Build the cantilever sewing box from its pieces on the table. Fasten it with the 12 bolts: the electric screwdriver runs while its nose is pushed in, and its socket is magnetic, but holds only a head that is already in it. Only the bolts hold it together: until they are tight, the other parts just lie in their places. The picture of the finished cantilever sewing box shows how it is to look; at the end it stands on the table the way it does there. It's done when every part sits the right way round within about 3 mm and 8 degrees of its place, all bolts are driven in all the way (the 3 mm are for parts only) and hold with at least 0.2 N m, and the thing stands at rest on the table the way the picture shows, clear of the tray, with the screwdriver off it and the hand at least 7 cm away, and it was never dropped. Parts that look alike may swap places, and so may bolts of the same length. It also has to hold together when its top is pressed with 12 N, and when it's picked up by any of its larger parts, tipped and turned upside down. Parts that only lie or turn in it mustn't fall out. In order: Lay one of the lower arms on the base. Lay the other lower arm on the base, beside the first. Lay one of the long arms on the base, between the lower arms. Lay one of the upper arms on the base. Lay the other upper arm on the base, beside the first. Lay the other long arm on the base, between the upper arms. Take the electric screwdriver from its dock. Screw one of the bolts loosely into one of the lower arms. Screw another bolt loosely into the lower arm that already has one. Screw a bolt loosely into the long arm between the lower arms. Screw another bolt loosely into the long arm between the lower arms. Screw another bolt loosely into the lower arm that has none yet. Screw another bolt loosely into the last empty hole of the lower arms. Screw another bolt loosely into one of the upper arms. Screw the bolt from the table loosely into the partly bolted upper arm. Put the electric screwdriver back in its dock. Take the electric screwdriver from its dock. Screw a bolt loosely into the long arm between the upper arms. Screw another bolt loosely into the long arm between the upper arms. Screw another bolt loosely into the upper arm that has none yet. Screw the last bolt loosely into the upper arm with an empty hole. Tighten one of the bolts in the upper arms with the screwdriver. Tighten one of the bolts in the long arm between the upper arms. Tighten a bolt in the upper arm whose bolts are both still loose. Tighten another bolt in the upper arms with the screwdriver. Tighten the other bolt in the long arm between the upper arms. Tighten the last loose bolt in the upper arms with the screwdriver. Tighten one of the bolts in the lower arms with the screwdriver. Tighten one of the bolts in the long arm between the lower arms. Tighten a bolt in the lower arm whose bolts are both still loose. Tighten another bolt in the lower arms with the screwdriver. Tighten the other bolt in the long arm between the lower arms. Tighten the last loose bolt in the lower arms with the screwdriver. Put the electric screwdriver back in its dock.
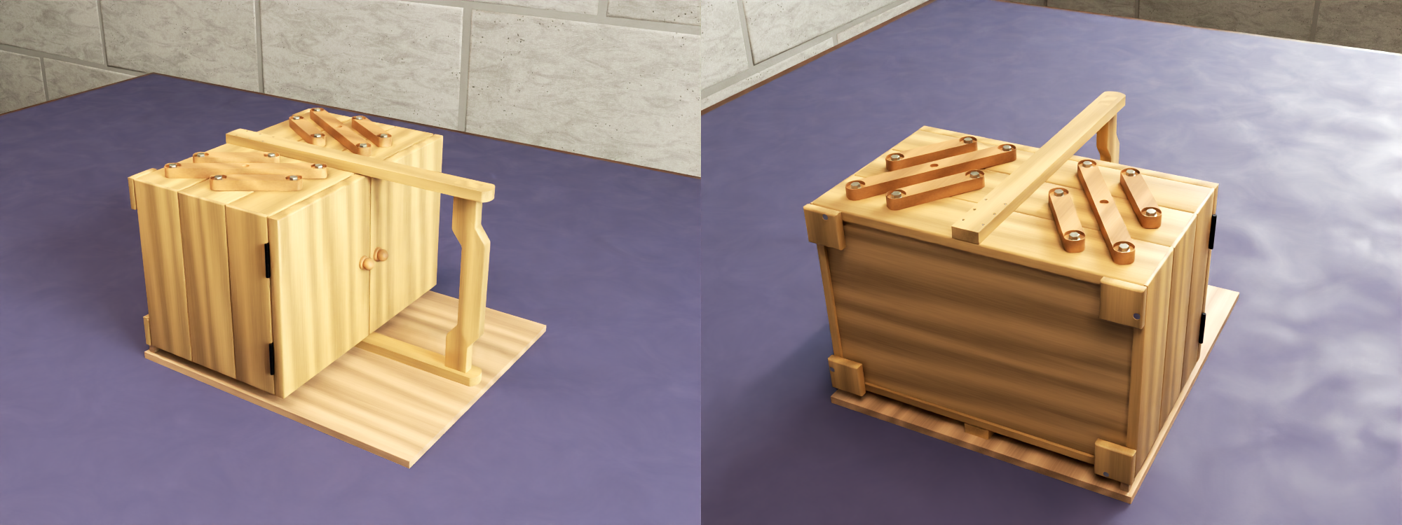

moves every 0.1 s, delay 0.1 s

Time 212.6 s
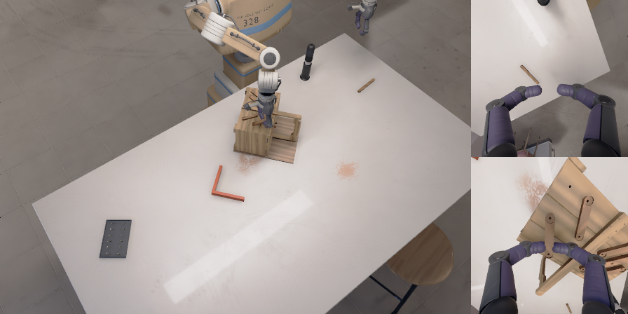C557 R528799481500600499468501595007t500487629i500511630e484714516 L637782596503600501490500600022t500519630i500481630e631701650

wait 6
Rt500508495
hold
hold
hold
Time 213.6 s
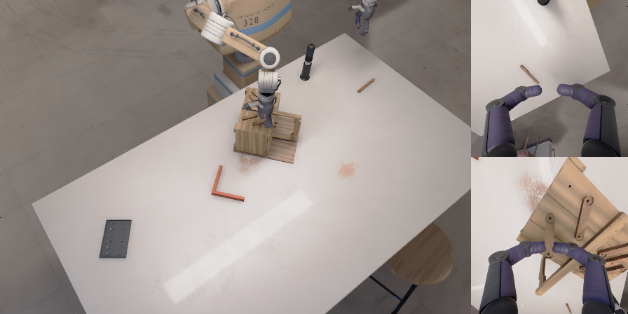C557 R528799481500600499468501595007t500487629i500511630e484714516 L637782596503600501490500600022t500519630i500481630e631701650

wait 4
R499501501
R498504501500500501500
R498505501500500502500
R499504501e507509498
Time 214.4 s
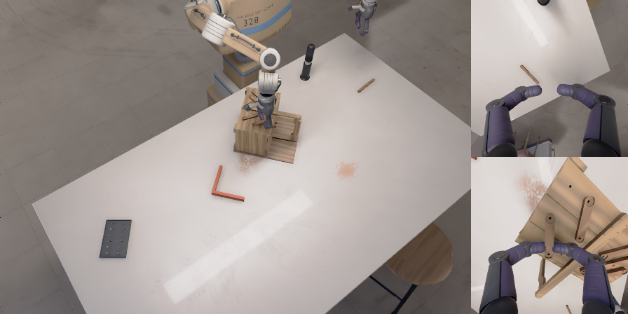C557 R528801481498600499468500595007t500487629i500511630e485715516 L637782596503600501490500600022t500519630i500481630e631701650

R499503501t500504498i500493497
R499503501t500500501i500499500
Rt500499500i500501500
R499501501
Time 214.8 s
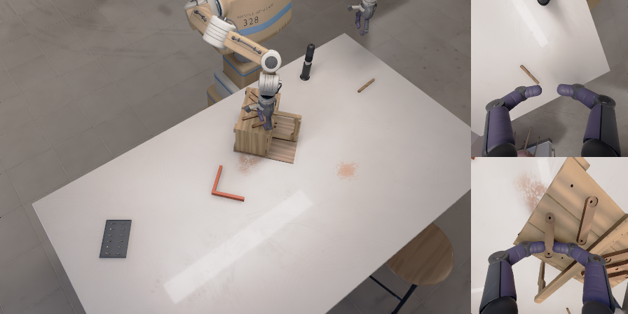C557 R528802481498600499468500595009t500486630i500511630e485717515 L637782596503600501490500600022t500519630i500481630e631701650

R499501501t500499499i500501499
Rt500497499i500502499
hold
Ri500502500
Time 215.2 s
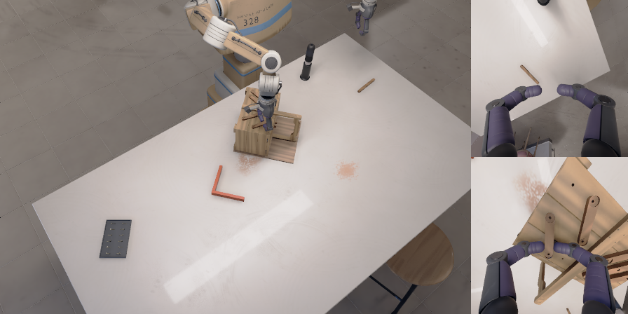C557 R528803481498600499468500595013t500484629i500513630e485718515 L637782596503600501490500600022t500519630i500481630e631701650

Rt500500501i500502500
Ri500502501
hold
hold
R499498501
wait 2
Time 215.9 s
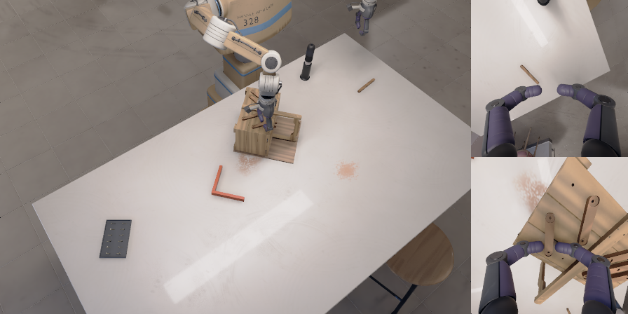C557 R528803481498600499468500595016t500483630i500516630e485717515 L637782596503600501490500600022t500519630i500481630e631701650

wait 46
L499499501
R498497501 L498504501500505500500
R498494500 L498510501500512500500
R499492501 L498520502500523500500
R499489502 L497529502499533500500
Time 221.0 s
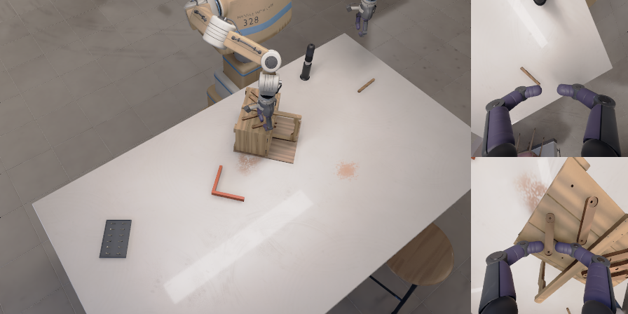C557 R528802481498600499468501595016t500483630i500516630e485717515 L637784596503600501499499600022t500519630i500481630e632702650

R498485502 L499534501499540500500
R497481502500499500500t500497500i500503500 L501537499500544500500e511523490
R493480505500498500500 L505536495500545500500e512528486
R488480509500497500500 L508531491499545500500
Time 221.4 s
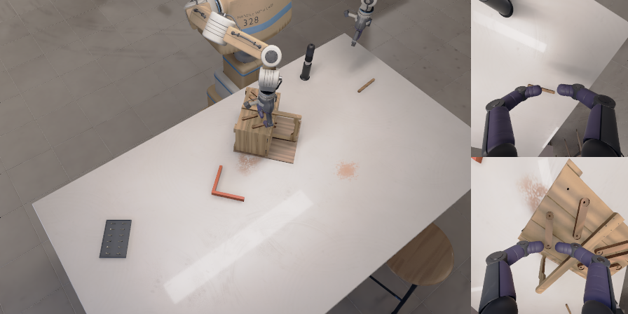C557 R527795481498600499467501594018t500482630i500517631e483712517 L638802595502600499561500579022t500519630i500481630e638713646

R483481513500495499500 L510529487499546500500e507524481
R480485516501493499500 L513527483499546499500e506528477
R478488516501493500500 L518525480499545499500
R478489516501493500500 L522524478499545499500e497524471
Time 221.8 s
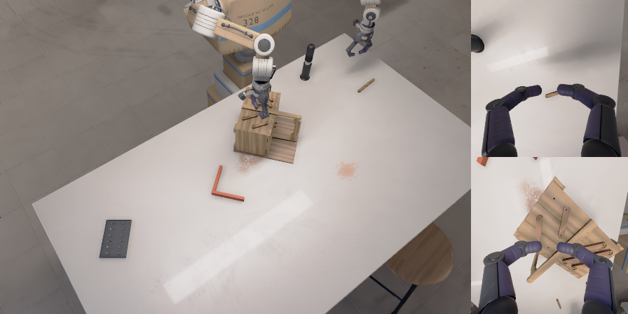C557 R522788486500600498461501592022t500480630i500519631e475707517 L642813589500600498595501530022t500519630i500481630e640721640

R478489517501493500500 L523524477499546499500e495527469
R479489516501494500500 L522524477499546499500e492528467
R481490514501494500500 L521524477499544499500e488529466
R484492512501495500500 L520527479499541499500e484534464
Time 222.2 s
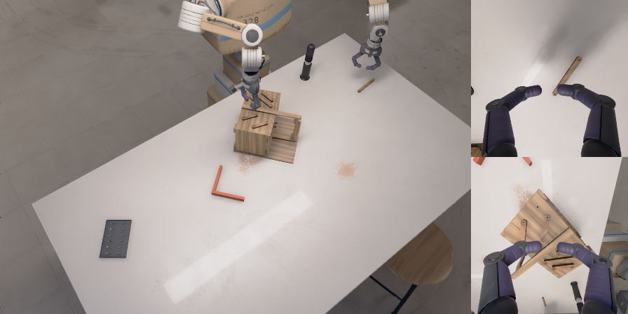C557 R512783493500600499451501587022t500480630i500519631e460703519 L652826577497600498589502455022t500519630i500481630e636734624

R487493509501496500500 L515528485499530499500
R492494507501497500500 L508526492499516499500e488529481
R493497507501498501500 L502522497
R496495505 L500514499499501499500
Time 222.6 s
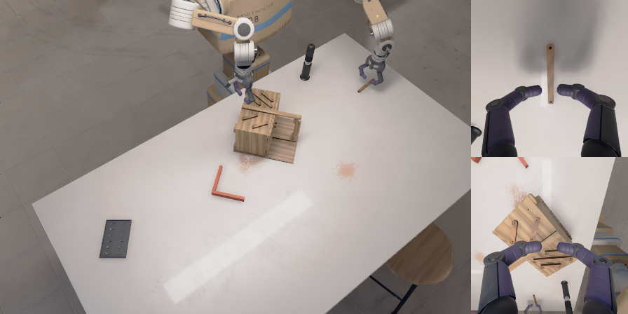C557 R508782497501600499446501584022t500480630i500519631e456702519 L657838572496600499567502426022t500519630i500481630e632744616

R497496504500499500500 L500505500
L499501502
hold
R500499501
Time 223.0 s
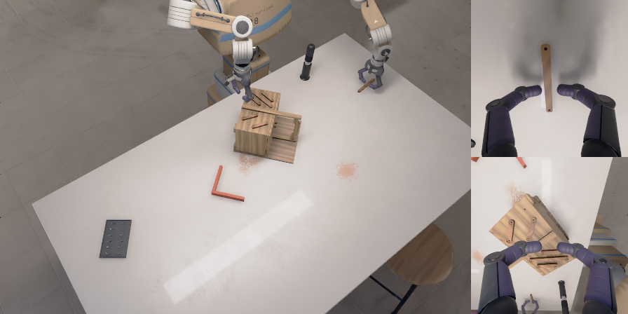C557 R507781498500600500445501583022t500480630i500519631e455702520 L657842571497600499566501425022t500519630i500481630e631748615

hold
hold
hold
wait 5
L499500502
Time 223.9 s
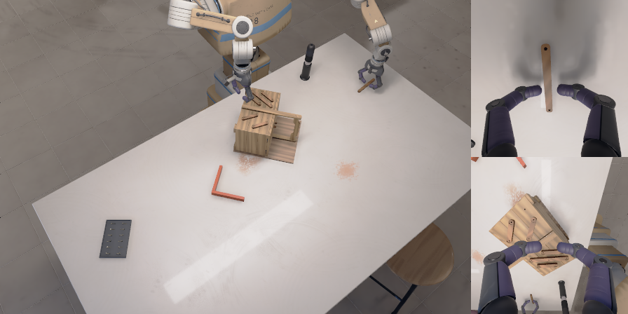C557 R507781498500600500445500583022t500480630i500519631e455702520 L657842571497600499567501425022t500519630i500481630e631748615

L499502504
L499503504499500499500
L499504503
L499504503
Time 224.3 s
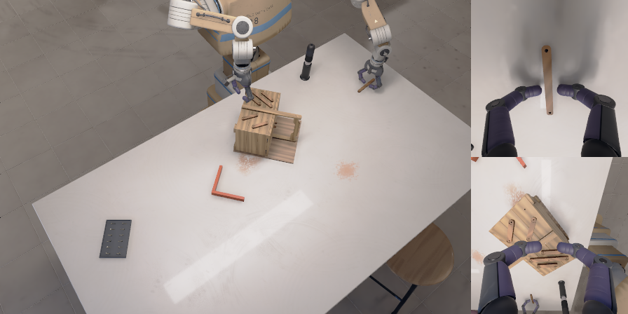C557 R507781498500600500445500583022t500480630i500519631e455702520 L657843572498600498567500425022t500519630i500481630e632748616

L499503502
L499503502
L499502502
L499498502
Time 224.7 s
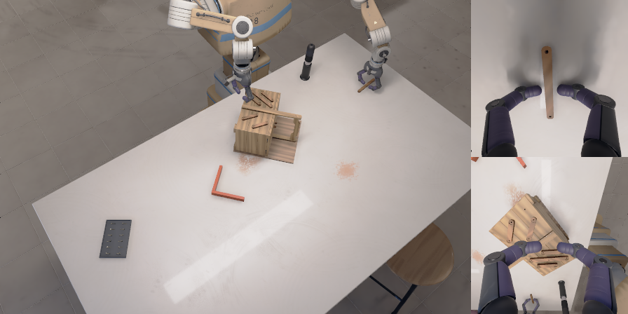C557 R507781498500600500445500583022t500480630i500519631e455702520 L657845572498600498567500425022t500519629i500481630e632749616

Lt500500501i500500501
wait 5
L498500502
Lt500495500i500505500
hold
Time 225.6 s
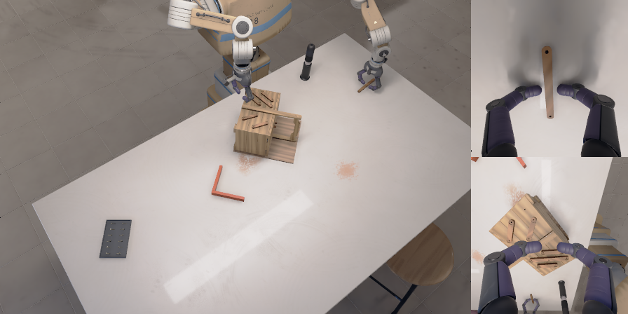C557 R507781498500600500445500583022t500480630i500519631e455702520 L657845572498600498567500425021t500519630i500481631e632749616

Li500505500
Lt500497500i500505500
Li500505500
Lt500498500i500505500
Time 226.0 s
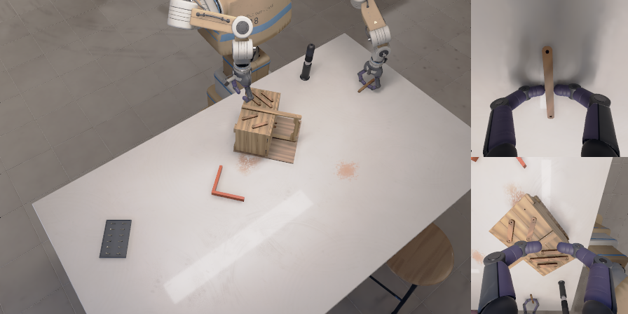C557 R507781498500600500445500583022t500480630i500519631e455702520 L657845572498600498567500425010t500514630i500487631e632749616

Lt500501499i500502499
Lt500497497i500507496
L499500501t500494496i500511493
L499500501t500492496i500512493
Lt500492496i500512494
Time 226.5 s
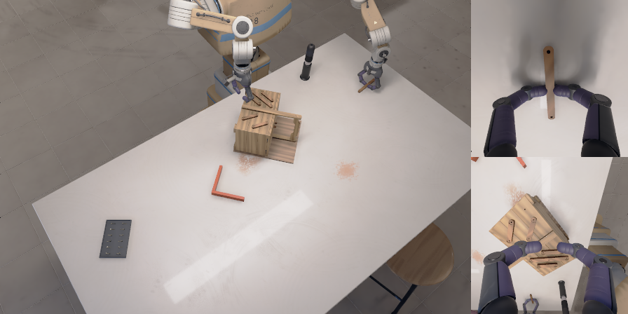C557 R507781498500600500445500583022t500480630i500519631e455703520 L657845572498600498567500425008t500513628i500489629e632749616

hold
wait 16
L499498502
R504498503502498498500 L499494502
R510498505504496495500 L498488501
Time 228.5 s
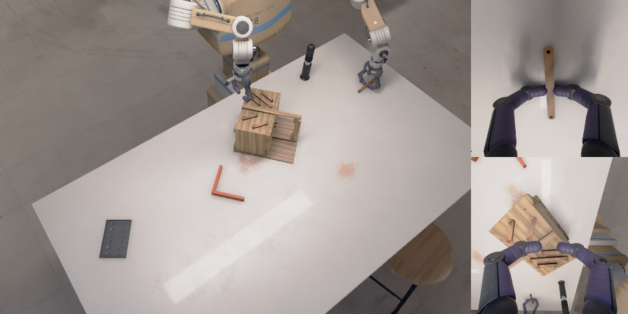C557 R507781498501600500444500583022t500480630i500519631e455703520 L657845572498600498567500425007t500513629i500489630e632749617

R519497508506492490500 L496476501499501502500i500512493
R528497512509488485500 L493466501498503504500
R534496514510486481500 L485463497494507508500
R539496515510486479500 L476463492489512512500
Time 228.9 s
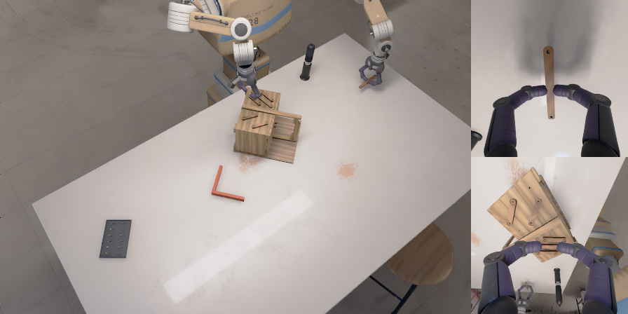C557 R516780501514599510435501576022t500480630i500519631e454705518 L656836572495600496565500424007t500513629i500489630e634743619

R539495516510486477500 L470464491486515515500
R538494517509486476500 L468465490484516516500
R538495516508487475500 L467465488482516516500
R540496516507487474500 L466464486480516516500
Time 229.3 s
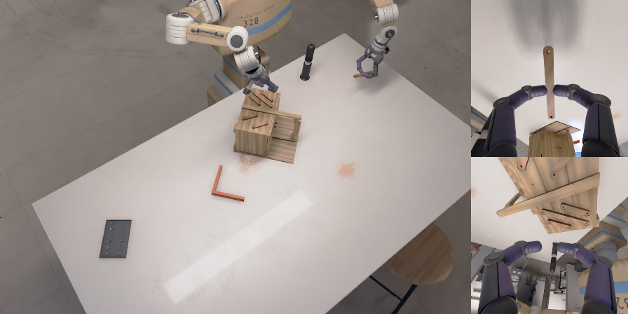C557 R534778508540587529423515562022t500480630i500519631e452714513 L643820567474594481549496413007t500513629i500489630e640736630

R540497516506488474500 L467466487480515515500
R541497517505489473500 L468467488479514514500
R541497516505491473500e509531490 L467468488477513513500
R540496516504492472500 L467468488476513513500
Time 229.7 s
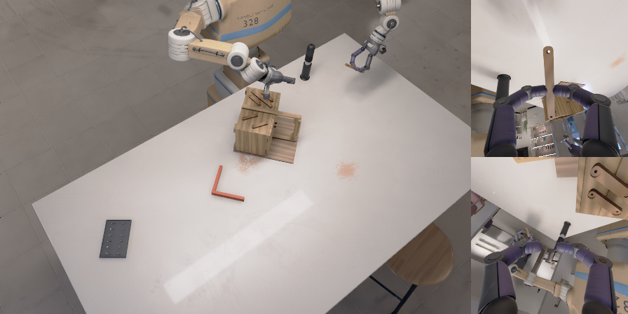C557 R552776516561565545422540548022t500480630i500519631e453726508 L628804561448577464530477408007t500513629i500489630e644736640

R539497517503493471500 L467467488475512512500
R540498518503494471500 L466467487474510512500t500493497
R540498518503496471500 L467469487474509511500
R541499518503497471500 L467469487473508511500
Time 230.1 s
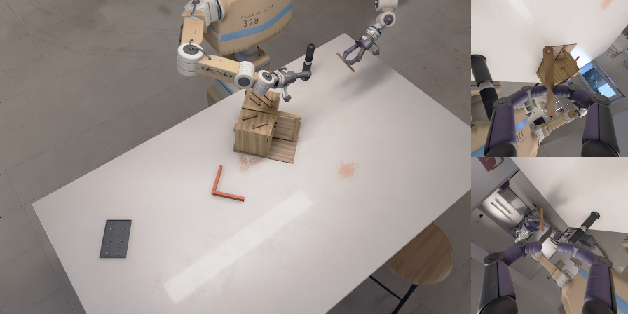C557 R573773524577530557442570542022t500480630i500519631e463745505 L611787554428547450521446419007t500513629i500489630e646745648

R540499518502499475500 L465468487473506510500
R537498519502500480500 L465469488473504510500
R530497519501501487500 L467471489475503509500
R523498517501501493500 L472476490478502508500
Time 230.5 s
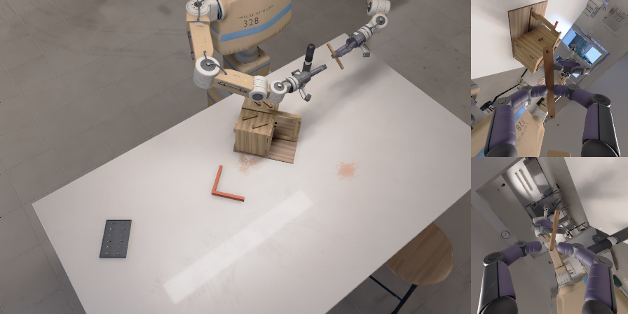C557 R587772530580505559464583542022t500480630i500519631e474757507 L598775550419520445522424439007t500513629i500489630e646753650

R515499513 L480483493484500506500
R510499509 L488489495490500504500
L494494498
R500498502
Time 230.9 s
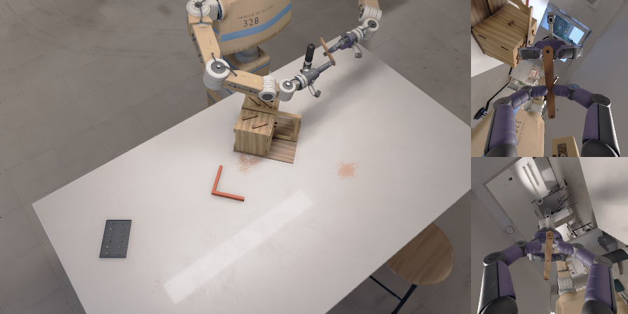C557 R596772536581500559469585542022t500480630i500519631e482760509 L589766546417499444528413459007t500513629i500489630e645761648

hold
hold
R499499501
hold
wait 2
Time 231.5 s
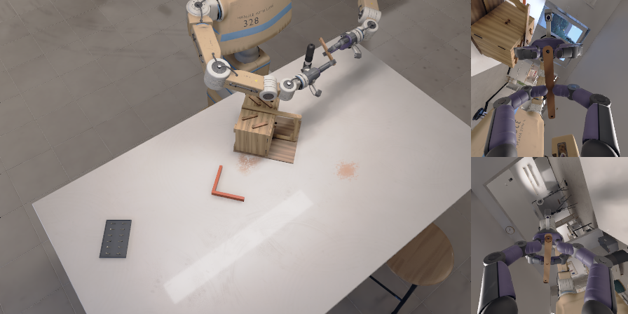C557 R596772536581500559469585543022t500480630i500519631e482760509 L589766546417498444529413460007t500513629i500489630e645761648

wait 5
R498498501500501500500
R497496502501503499500
R497495503502504499500
R501496505 Lt500492496
R505498506
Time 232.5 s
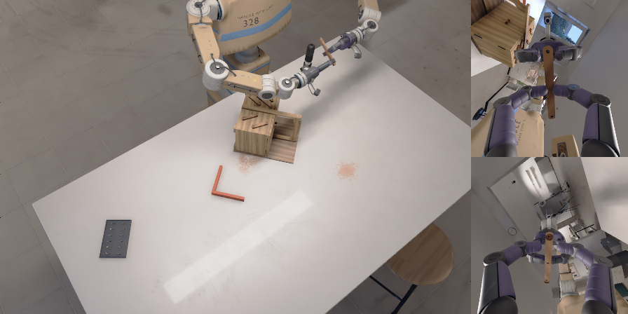C557 R596771536583498555472584545022t500480630i500519631e480761509 L589766546417498444529413460007t500513629i500489630e645761648

R506499506
R504499505
R503499504
R501499503
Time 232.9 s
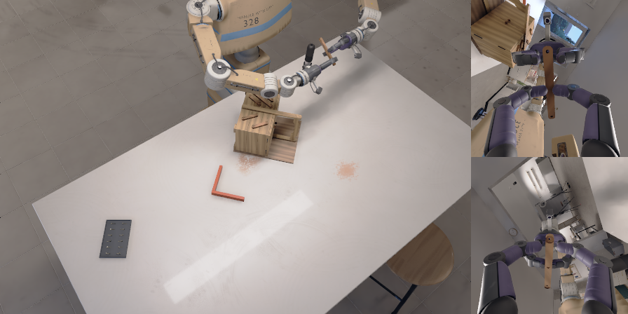C557 R598771538583498556472584545022t500480630i500519631e482761510 L589766546417498444529413460007t500513629i500489630e645761648

R500498502
R499498501
hold
hold
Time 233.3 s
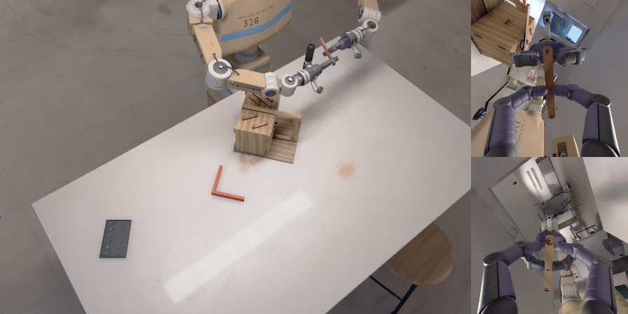C557 R599771539583498555472584545022t500480630i500519631e483761510 L589766546417498444529413460007t500513629i500489630e645761648

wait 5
Rt500507500i500495500
hold
Ri500495500
Rt500503500i500495500
Rt500498500i500495500
